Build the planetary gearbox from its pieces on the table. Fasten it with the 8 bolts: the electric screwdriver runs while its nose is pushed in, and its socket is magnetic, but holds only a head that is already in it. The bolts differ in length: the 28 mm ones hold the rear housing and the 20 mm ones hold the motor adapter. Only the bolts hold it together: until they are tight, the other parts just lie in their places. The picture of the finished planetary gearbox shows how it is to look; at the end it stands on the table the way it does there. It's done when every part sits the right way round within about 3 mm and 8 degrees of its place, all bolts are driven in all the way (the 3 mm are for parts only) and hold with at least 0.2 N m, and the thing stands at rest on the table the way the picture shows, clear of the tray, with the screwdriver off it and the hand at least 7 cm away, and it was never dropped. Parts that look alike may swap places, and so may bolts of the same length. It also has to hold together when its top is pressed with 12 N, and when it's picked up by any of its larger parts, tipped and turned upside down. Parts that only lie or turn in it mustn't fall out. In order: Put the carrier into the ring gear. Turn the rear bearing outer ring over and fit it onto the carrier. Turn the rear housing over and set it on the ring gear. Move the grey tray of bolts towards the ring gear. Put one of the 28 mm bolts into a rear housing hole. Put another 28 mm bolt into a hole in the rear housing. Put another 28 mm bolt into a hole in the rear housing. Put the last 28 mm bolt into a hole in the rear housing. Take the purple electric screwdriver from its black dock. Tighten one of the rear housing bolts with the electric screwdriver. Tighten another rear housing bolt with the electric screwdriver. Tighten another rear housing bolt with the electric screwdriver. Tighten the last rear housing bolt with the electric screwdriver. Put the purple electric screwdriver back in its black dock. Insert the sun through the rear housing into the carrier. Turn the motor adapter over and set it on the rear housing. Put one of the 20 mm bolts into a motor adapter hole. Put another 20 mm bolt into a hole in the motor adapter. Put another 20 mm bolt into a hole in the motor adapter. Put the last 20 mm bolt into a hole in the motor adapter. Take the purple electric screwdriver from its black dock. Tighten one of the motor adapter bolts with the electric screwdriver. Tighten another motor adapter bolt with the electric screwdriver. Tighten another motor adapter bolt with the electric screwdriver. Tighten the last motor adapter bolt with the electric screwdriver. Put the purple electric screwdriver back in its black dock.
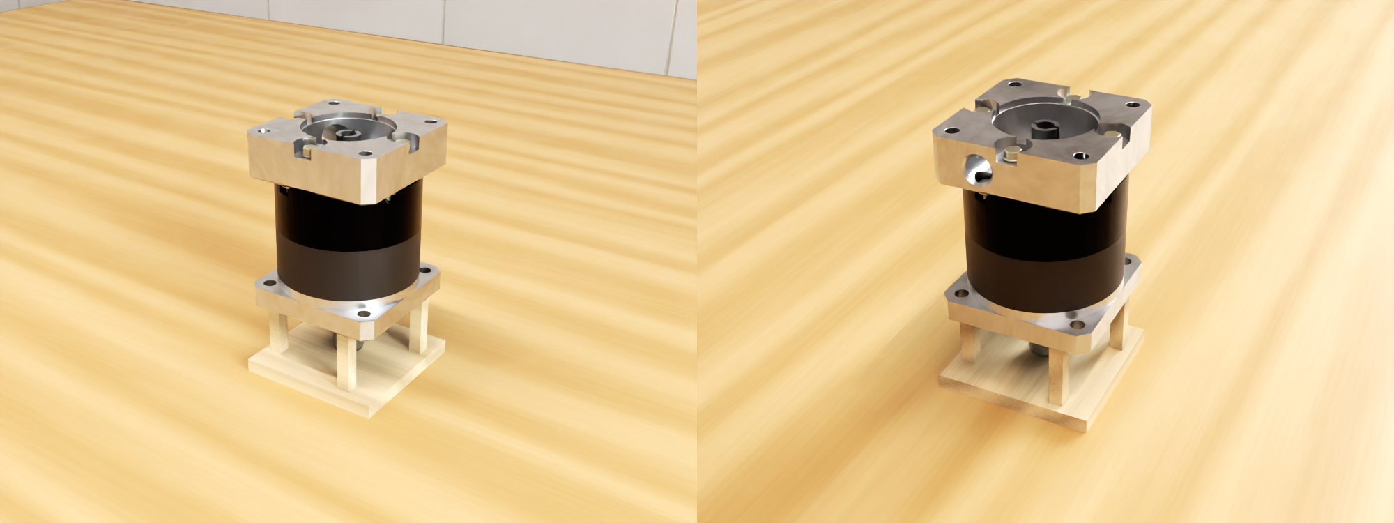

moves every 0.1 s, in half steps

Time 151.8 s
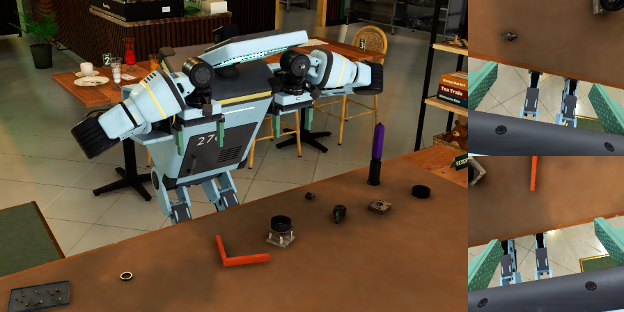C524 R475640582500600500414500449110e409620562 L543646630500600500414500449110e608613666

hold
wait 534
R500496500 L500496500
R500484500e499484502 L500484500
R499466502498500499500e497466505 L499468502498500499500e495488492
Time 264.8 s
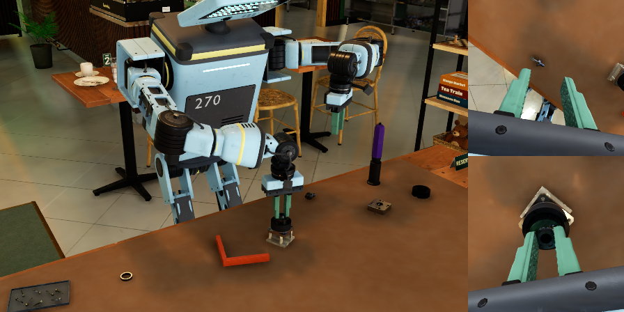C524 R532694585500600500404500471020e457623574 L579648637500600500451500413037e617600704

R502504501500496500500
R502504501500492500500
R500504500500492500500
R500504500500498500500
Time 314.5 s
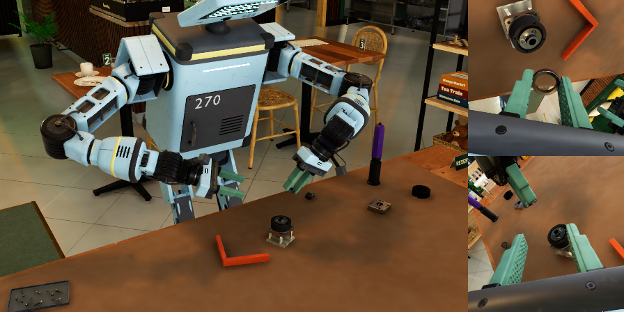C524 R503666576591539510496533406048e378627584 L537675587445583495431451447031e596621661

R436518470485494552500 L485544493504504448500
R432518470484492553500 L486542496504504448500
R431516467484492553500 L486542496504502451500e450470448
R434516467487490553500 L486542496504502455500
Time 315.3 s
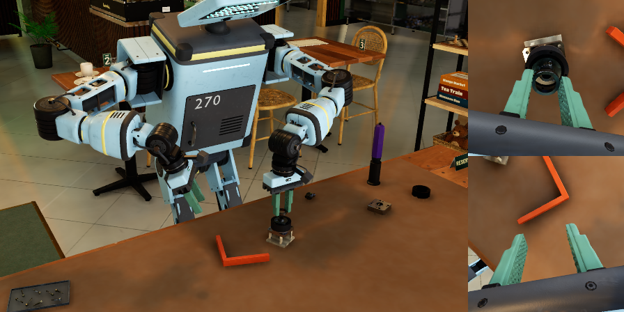C524 R473673562537593504493507400048e378615581 L532692585500600500414500449031e578615643

R440506472491488549500 L500510500
R445504476495488544500
R458506484497490536500 L500500500
R472504488497494524500
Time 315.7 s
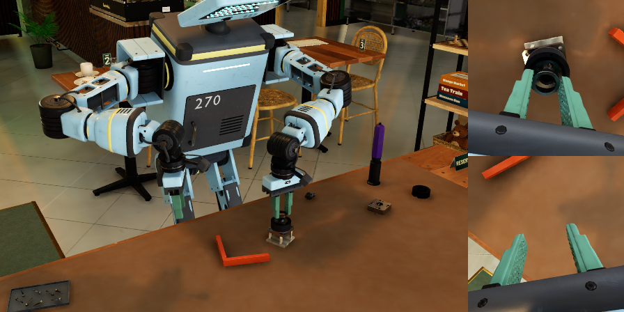C524 R460674557506600500500501400048e383612577 L532693585501600500414500449031e577615643

R485504493499496513500
hold
hold
hold
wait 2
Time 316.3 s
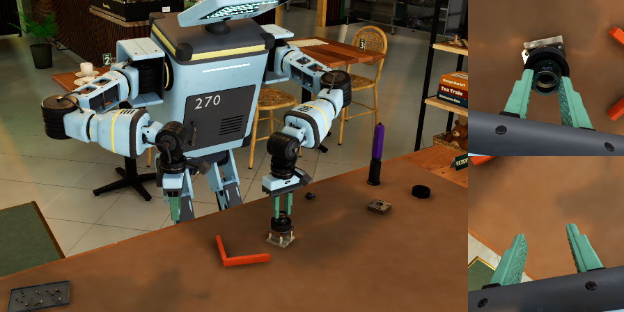C524 R459674556500600500501500400048e385613577 L532693585501600500414500449031e577615643

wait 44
L500502500
L500506500
L499508502
L499510502
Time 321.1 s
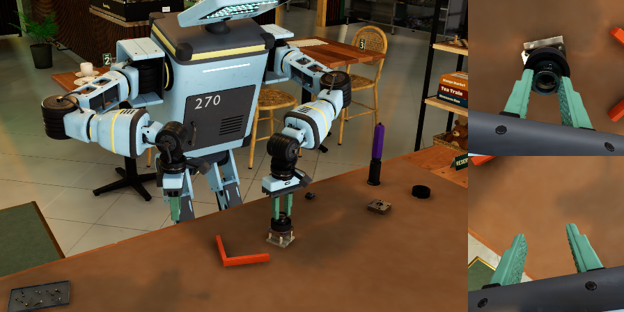C524 R459674556500600500501500400048e385613577 L532694585501600500414500449031e577616643

L498510499
L498512499
L500510500
L500508500
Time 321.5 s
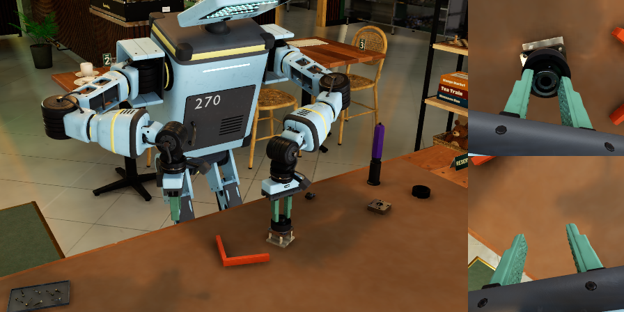C524 R459674556500600500501500400048e385613577 L532697585501600500414500449031e577617643

hold
L500502500
L500502500
hold
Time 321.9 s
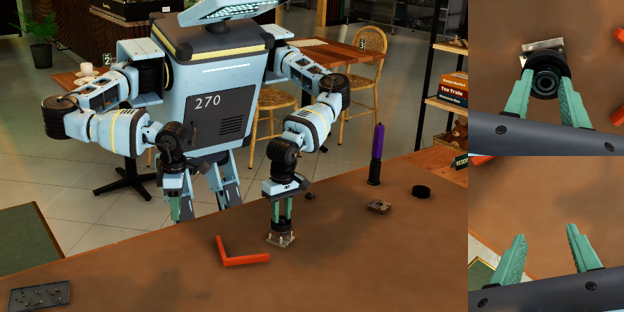C524 R459674556500600500501500400048e385613577 L532697585501600500414500449031e576618643

hold
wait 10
L499500497
hold
hold
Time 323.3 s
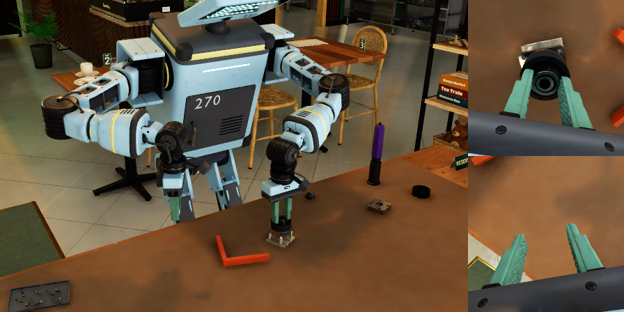C524 R459674556500600500501500400048e385613577 L532697585501600500414500449031e576618643

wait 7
L502500501
hold
hold
hold
hold
hold
L500498500
hold
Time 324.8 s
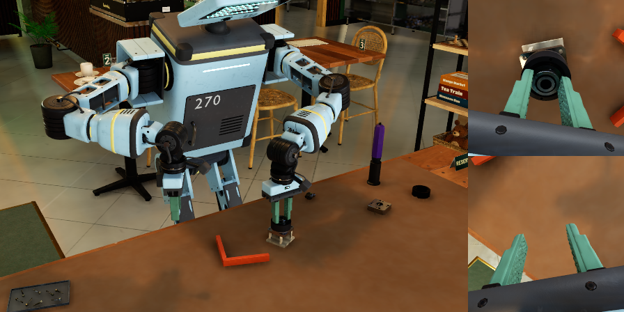C524 R459674556500600500501500400048e385613577 L532697585501600500414500449031e576618643

hold
hold
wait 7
L500500500502500501515
hold
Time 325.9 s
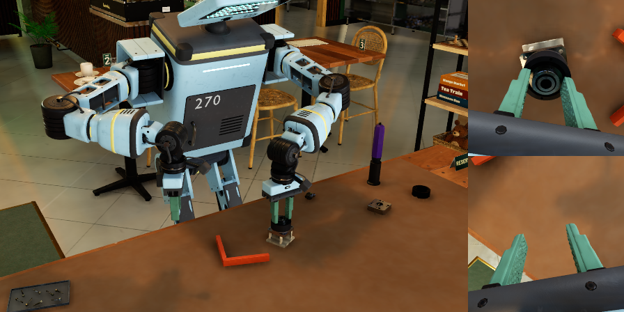C524 R459674556500600500501500400048e385613577 L532697585500600500414500449044e576618643

hold
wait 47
L500494500
L500484500
L503472502
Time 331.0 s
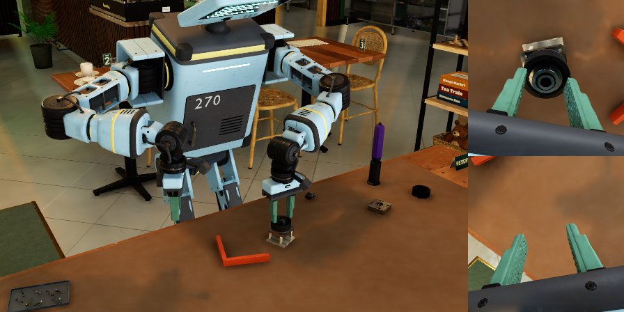C524 R459674556500600500501500400048e385613577 L532696585500600500414500449046e577617643

L507462504500500500540e514472504
L519462511500498500540
L533468518500496500538
L553482528500492500500
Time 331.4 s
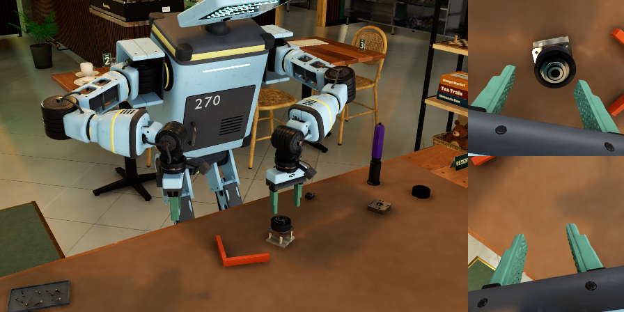C524 R458675556500600500501500400048e385613577 L536688587500600500415500448078e582612646

L571494537500490500500
L583502541500490500500e559490553
L584506542500490500500
L584510547500490500500
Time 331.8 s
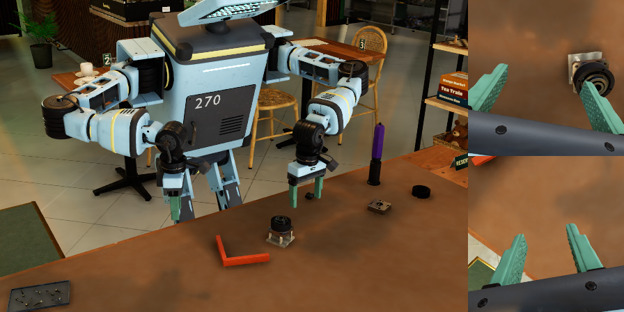C524 R459674556500600500501500400048e385612577 L553687595500600499419500441087e594610657

L584514551502490501500
L589508550502490501500e549492565
L592504549500490500500
L590504548500490500500
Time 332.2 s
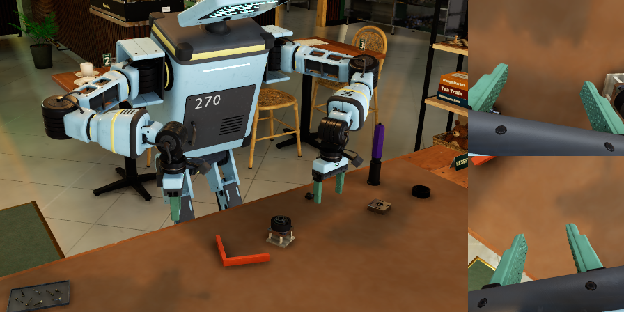C524 R459675556500600500501500400048e385612577 L572689606500600500424500435087e605609671

L586508548501490498500
L586508548501490498500
L587508546500490500500e525494562
L587508546500490500500
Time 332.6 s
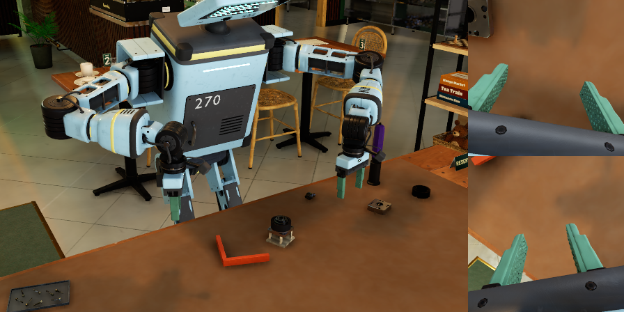C524 R459674556500600500501500400048e385612577 L591691617500600500429500430087e612609686

L586508548500490500500
L587508549500490500500
L592508549500490500500e511498551
L590508548501488498500
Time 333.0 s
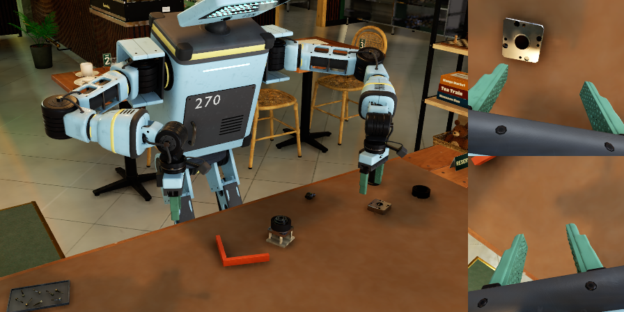C524 R459674556500600500501500400048e385612577 L610693627500600500434500425087e616609699

L587508546501488498500
L586508548500490500500
L587506549500490500500
L587508549500490500500
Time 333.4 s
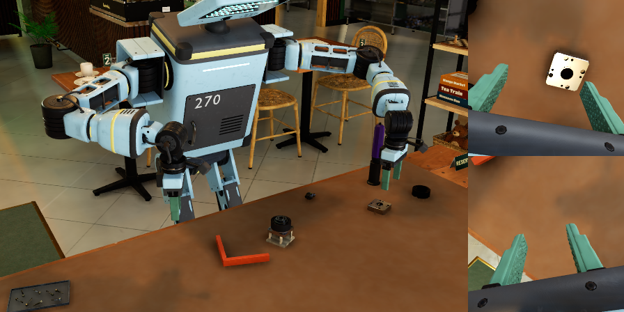C524 R459675556500600500501500400048e385612577 L629694637500600500441500420087e617610708

L587508549500490500500e502500520
L587506549500490500500
L587506549501490498500
L580512546501490498500
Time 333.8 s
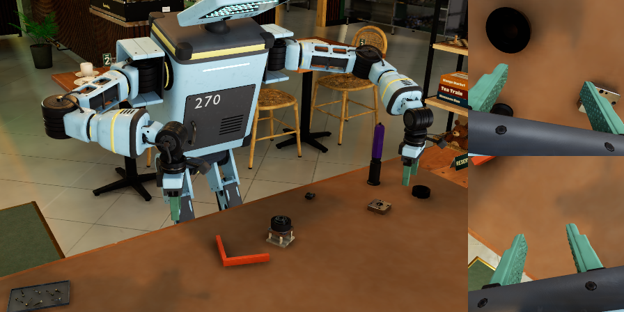C524 R459674556500600500501500400048e385612577 L648696648500600500447500415087e617611711

L569518537500492500500
L553522525500494500500
L535526516501496498500
L516524508
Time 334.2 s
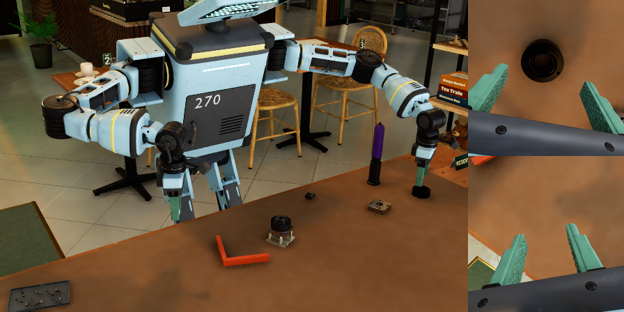C524 R459674556500600500501500400048e385612577 L660701654500600501451500413087e616615709

L507520504
L503512499
hold
hold
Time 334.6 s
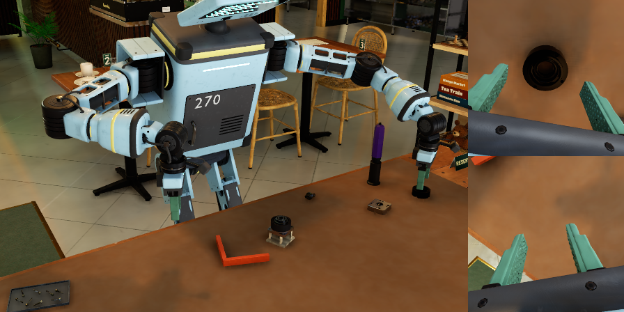C524 R459674556500600500501500400048e385612577 L661703655500600501451501413087e616616708

hold
hold
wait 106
L502504501
L502510501
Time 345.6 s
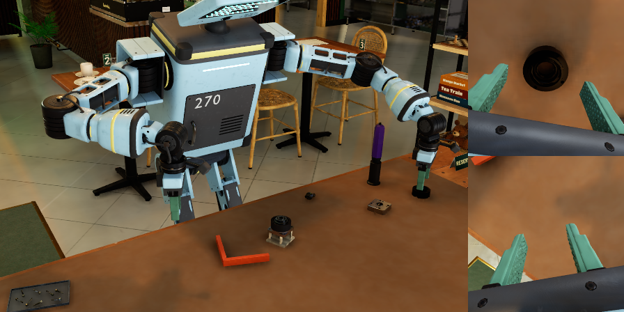C524 R459674556500600500501500400048e385612577 L661704655500600501451501413087e616616708

L500518500
L501522498498500499500
L500526500e499508490
L501528503
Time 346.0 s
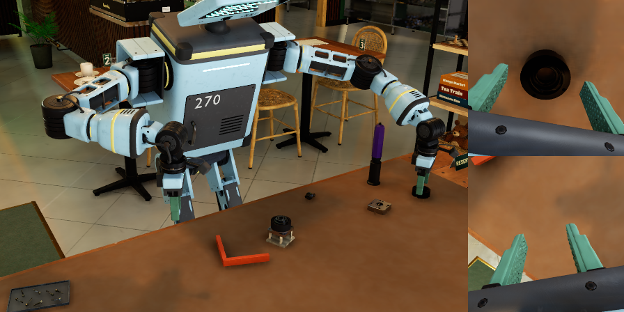C524 R459675556500600500501500400048e385612577 L661709655500600500451500413087e615618706

L502524501
L500518500
L500510500
L500506500
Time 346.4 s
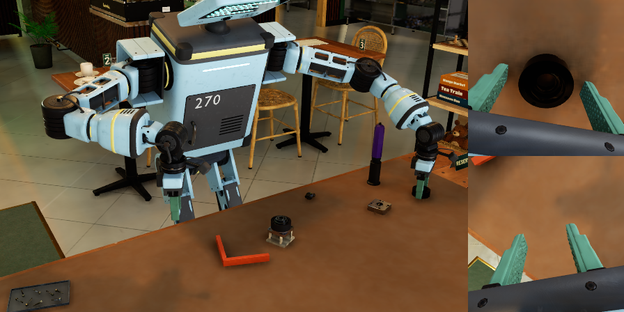C524 R459674556500600500501500400048e385612577 L661712655500600500451500413087e615620705

hold
hold
L500500500500500500460
L500500500500500500460
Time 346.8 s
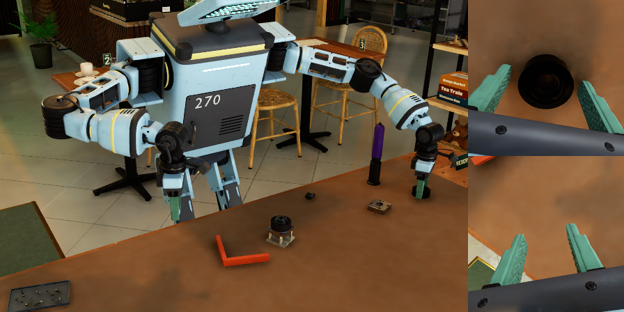C524 R459674556500600500501500400048e385612577 L661713655500600500451500413074e615621705

L500500500500500500460
L500500500500500500460
L500500500500500500490
L500500500500500500490
L500500500500500500490
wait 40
R502500501500500500540 L500496500
